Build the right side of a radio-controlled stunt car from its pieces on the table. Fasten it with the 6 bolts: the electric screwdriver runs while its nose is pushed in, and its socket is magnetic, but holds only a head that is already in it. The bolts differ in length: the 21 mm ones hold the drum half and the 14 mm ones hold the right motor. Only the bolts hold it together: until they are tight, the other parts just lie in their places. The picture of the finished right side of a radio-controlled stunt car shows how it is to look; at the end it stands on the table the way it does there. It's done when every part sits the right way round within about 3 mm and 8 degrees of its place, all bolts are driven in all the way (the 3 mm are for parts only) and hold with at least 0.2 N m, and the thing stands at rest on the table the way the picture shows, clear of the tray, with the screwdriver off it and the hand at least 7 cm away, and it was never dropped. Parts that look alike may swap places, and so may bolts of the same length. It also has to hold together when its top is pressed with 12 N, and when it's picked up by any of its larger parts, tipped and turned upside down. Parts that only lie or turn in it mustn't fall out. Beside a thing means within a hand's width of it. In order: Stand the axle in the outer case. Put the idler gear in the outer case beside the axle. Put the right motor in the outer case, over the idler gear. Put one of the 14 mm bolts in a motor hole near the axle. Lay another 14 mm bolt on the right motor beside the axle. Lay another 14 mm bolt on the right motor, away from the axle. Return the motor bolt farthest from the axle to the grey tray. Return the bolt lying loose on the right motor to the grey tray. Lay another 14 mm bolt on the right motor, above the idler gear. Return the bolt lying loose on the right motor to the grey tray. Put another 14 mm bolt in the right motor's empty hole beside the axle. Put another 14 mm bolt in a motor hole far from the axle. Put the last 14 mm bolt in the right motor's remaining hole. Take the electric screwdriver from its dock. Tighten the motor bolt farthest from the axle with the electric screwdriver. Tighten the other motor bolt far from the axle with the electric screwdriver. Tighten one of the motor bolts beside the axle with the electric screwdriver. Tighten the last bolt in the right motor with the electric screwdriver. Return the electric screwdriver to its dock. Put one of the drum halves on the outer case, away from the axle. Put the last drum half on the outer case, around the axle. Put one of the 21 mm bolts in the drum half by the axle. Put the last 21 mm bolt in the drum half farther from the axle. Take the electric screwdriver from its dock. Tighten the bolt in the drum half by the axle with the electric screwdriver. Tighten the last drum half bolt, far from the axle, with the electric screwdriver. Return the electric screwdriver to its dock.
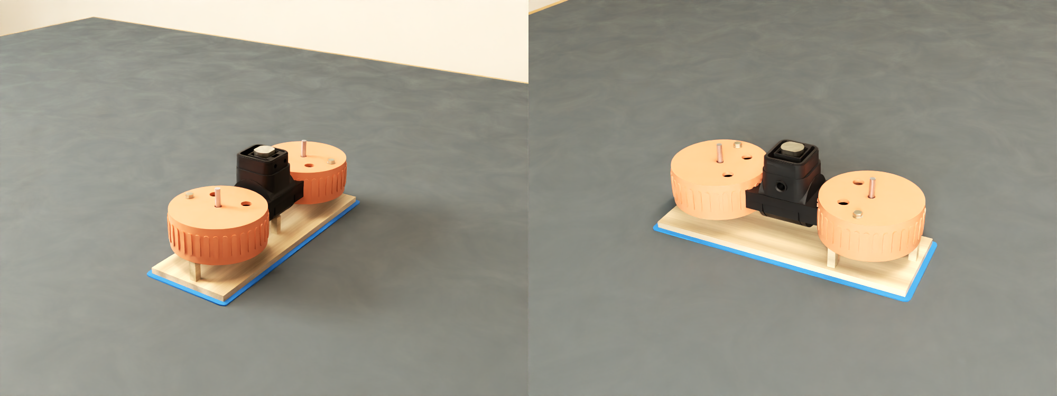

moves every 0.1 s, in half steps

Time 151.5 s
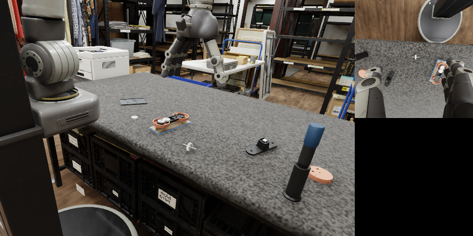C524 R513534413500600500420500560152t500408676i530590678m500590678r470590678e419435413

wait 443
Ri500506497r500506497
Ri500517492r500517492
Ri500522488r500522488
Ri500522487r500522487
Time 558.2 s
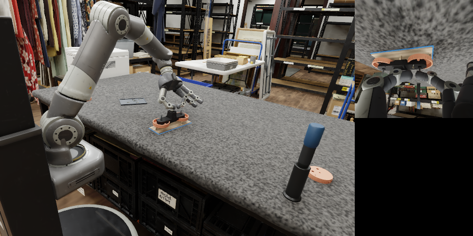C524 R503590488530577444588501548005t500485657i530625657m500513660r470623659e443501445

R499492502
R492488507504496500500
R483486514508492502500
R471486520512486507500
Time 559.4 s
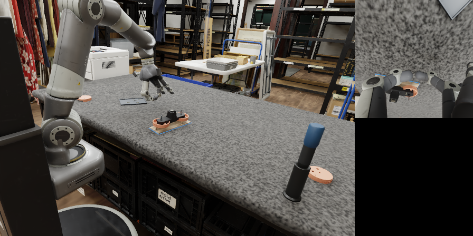C524 R473589512518598491548499588005t500485657i530625657m500513660r470623659e426492431

R431510563519458536500e527506501
R433510564516458538500
R432510565513458539500
R431512567511458538500
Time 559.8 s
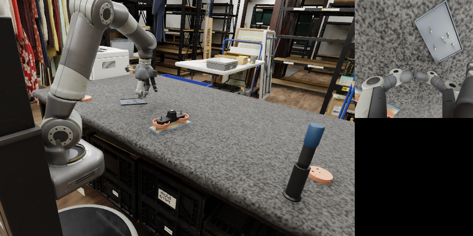C524 R457592527492600504518497598005t500485657i530625657m500513660r470623659e435495434

R433514559507458538500
R442518552504462534500
R451522548501470528500
R462520536499478522500
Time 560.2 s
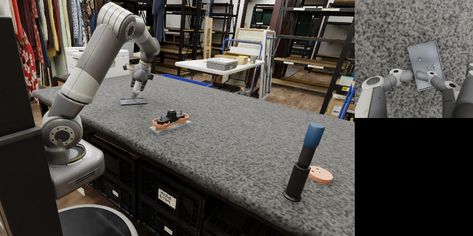C524 R444595539467595501490496599005t500485657i530625657m500513660r470623659e450504444

R474518527500484516500
R485514515501490510500
R493512505
R497508501
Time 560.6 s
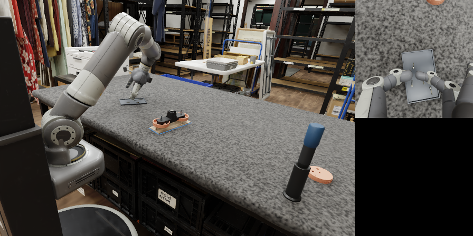C524 R440599543460592497482495598005t500485657i530625657m500513660r470623659e455510450

hold
hold
hold
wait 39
R496502500
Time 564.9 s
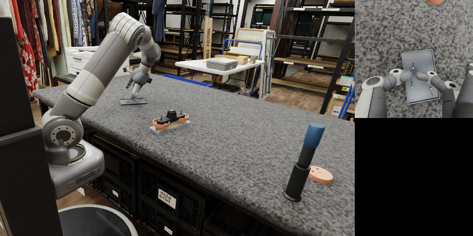C524 R439599543460592498482495598005t500485657i530625657m500513660r470623659e456510450

R492506498
R488512498500498500500
R485516499
R483518498500498500500
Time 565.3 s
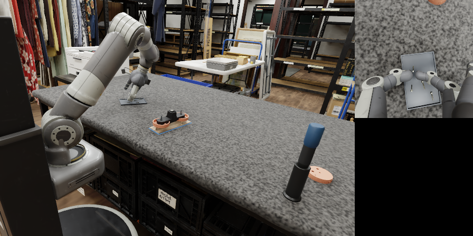C524 R437602542460592497481495598005t500485657i530625657m500513660r470623659e455510450

R486516497
R489514499
R496512500
hold
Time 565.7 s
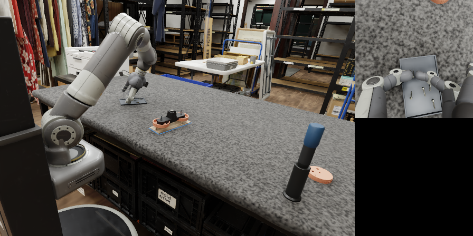C524 R435605542460592497481495598005t500485657i530625657m500513660r470623659e455510451

R502502501
R500502500
hold
hold
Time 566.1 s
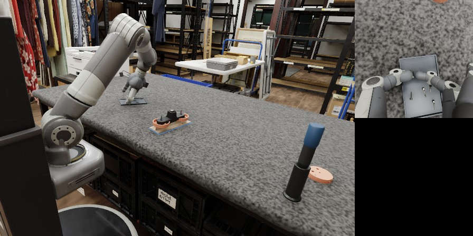C524 R435605542460592497481495598005t500485657i530625657m500513660r470623659e455510451

hold
hold
hold
hold
hold
hold
hold
hold
hold
hold
hold
hold
hold
hold
hold
R503500499
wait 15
Rm500499500r500502498
Rt500504501m500495500
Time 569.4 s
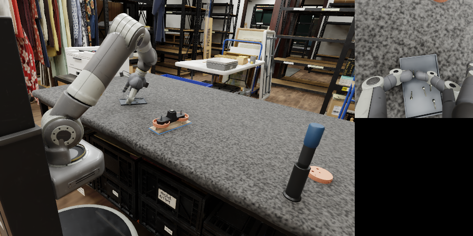C524 R435605542460592497481495598005t500485657i530625657m500513660r470622659e456510451

Rt500504500m500495500
Rt500505500m500495500
Rt500500499m500499499
Rt500502499i500497503m500496498r500501499
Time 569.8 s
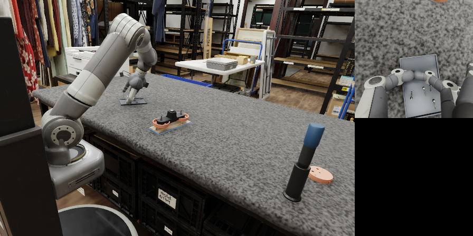C524 R435605542460592497481495598000t500488658i530625657m500509660r470622660e456510451

Rt500504498i500493506m500493496r500497502
Rt500504498i500493506r500493506
Ri500492506r500492506
Ri500492506r500492506
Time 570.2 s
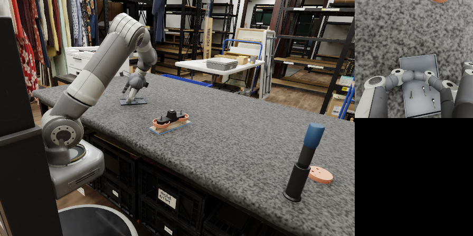C524 R435605542460592498481494598000t500489658i530616664m500508660r470617664e455510450

R500500500t500505498i500492506m500492496
R501498498t500507496i500492505m500488493r500492506
R503496499t500509495i500492505m500486491
R507488499i500492505m500485491
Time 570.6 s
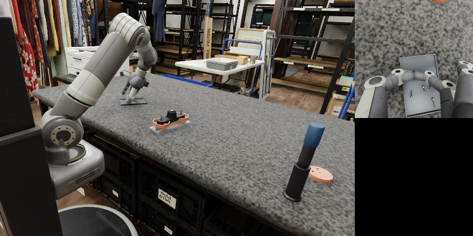C524 R435604542460592498481494598000t500489658i530606671m500508660r470613667e455510450

R512482502i500492505r500494504
R515480501i500494503
R515480501
R513484501t500509494i500498501r500497501
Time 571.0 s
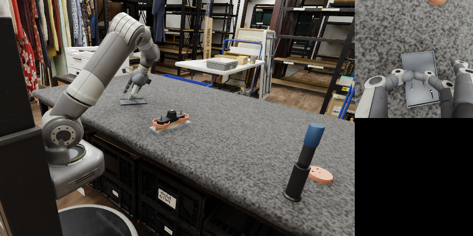C524 R439600542460592497481494598000t500489658i530599675m500508660r470608670e455510450

R511490501i500497501r500497502
R504496500r500495503
Rr500495503
Ri500498501r500498501
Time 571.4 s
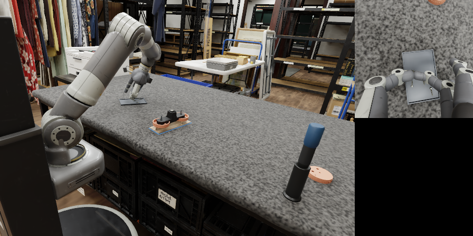C524 R440599542460592497481495598000t500489658i530595676m500508660r470602674e455510450

Rr500499500
Rr500499500
Rr500498501
Rr500496502
hold
hold
Rr500498501
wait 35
R500498500
R501494498500502500500e505502496
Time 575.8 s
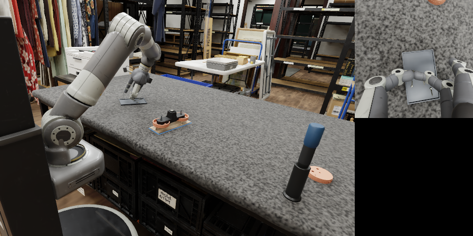C524 R440599542460592497481495598000t500489658i530594677m500508660r470597676e455510450

R505490496499506497500
R509486491500514496500
R514484487500520496500
R517484482499526493500
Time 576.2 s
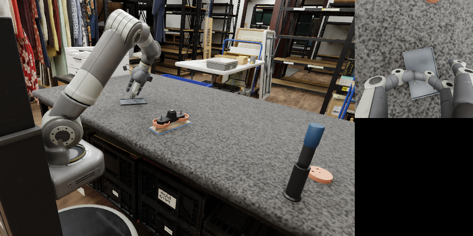C524 R442596541462593501490495599000t500489658i530594677m500508660r470597676e453507446

R520482479500534491500
R522482476499540490500
R526484473497542489500
R528486474497542489500
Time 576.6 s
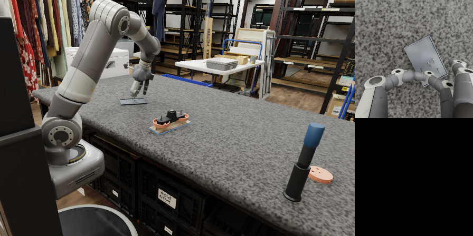C524 R447593536471595509519496598000t500489658i530594677m500508660r470597676e443499437

R525484475497542489500
R527484476495542488500
R524484477494542490500
R525484475494542490500
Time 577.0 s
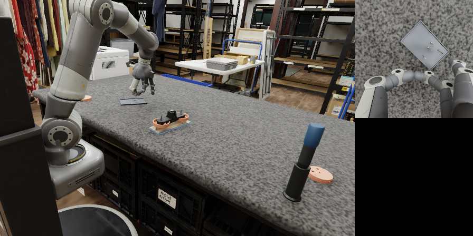C524 R453589530483597514550496587000t500489658i530594677m500508660r470597676e432494432

R527486476491542491500
R525488475491542491500
R526490478491542491500
R524490477490542492500
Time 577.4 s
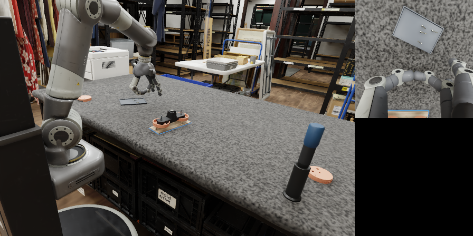C524 R459586525494599512575496566000t500489658i530594677m500508660r470597676e426492429

R523494479489544494500
R525496479489544494500
R526496478489542494500
R526496478489542496500
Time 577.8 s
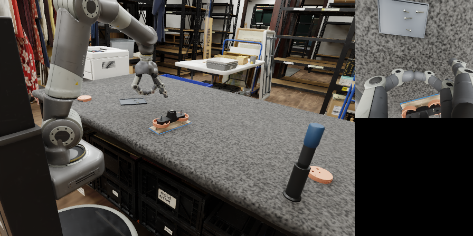C524 R464585520501600505593497537000t500489658i530594677m500508660r470597676e424492429

R526496478488542498500
R528496479488542498500
R528496479488542498500
R526496478488542500500
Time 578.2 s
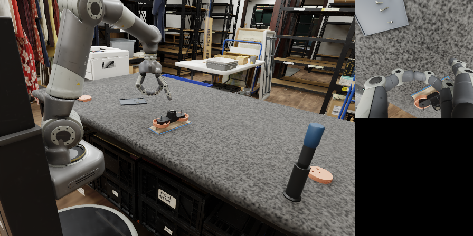C524 R470584515503600495600498505000t500489658i530594677m500508660r470597676e427493432

R528496479487542502500
R529496477487542502500
R529494477487542502500e529508509
R527494476489542503500
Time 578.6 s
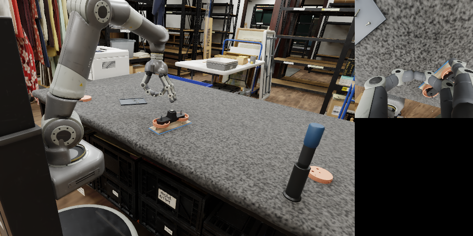C524 R476583509498599486596498472000t500489658i530594677m500508660r470597676e433494434

R529496477490542506500
R528496479490542506500
R529496477490542506500
R530494475489542508500
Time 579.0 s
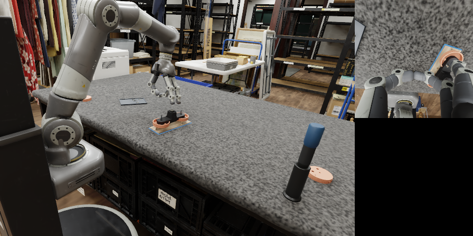C524 R482582504488597481582499443000t500489658i530594677m500508660r470597676e438496436

R530494475491544509500
R531496476492544510500
R530496475492542510500
R530498478492542510500
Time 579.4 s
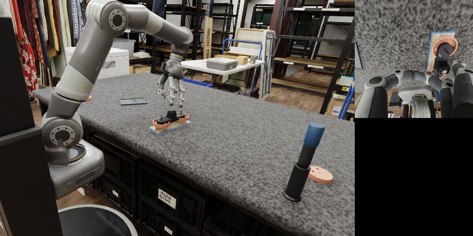C524 R489581499475595481558499419000t500489658i530594677m500508660r470597676e444499437

R529500477494542511500
R529502472496542511500
R529502472497542510500
R530504475497542510500e527510485
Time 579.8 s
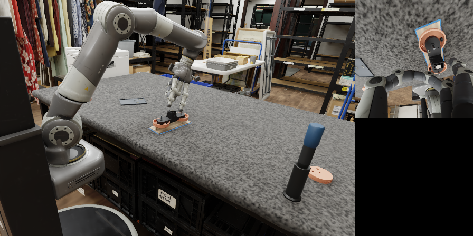C524 R495581494462592488529500404000t500489658i530594677m500508660r470597676e449501436

R530504475498542512500
R529506472500542512500
R528506474500544512500
R528506474500544512500
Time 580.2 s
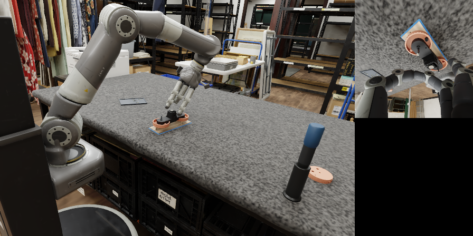C524 R501582489452588502496500400000t500489658i530594677m500508660r470597676e454503432

R529508472503542511500
R526508473504540509500
R522510476504536509500
R520518481502530508500
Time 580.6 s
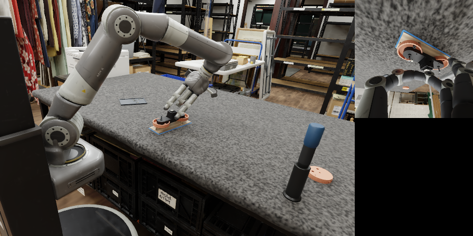C524 R507584483449584519466500406000t500489658i530594677m500508660r470597676e456503428

R516522484503524506500
R511526488503518504500
R507528492502510501500
R502528496500504500500
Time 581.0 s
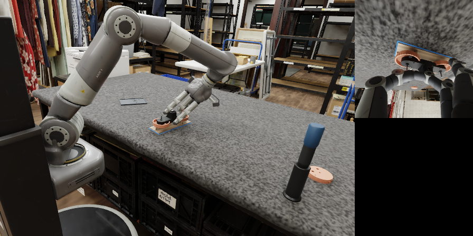C524 R510589481449581528453500412000t500489658i530594677m500508660r470597676e457504426

R498522499
R500514500
R500508500
hold
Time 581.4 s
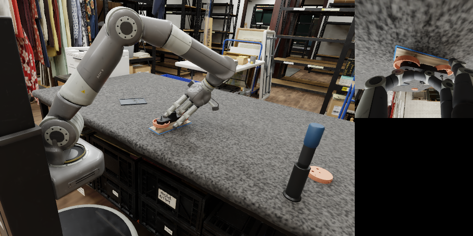C524 R509593481449581528452500412000t500489658i530594677m500508660r470597676e458504427

hold
hold
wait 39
R497502501502500501500
R497504501503500504500
